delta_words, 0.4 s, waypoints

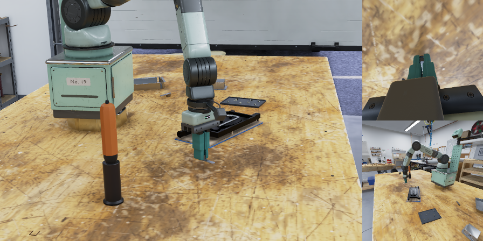R 41 535 1407, 0 100 0, 73 0 68, 7. Camera 570, -1 30 95, 100 2 0

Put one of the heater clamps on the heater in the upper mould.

R right 14 up 24 away 38 ccw 26 close 7
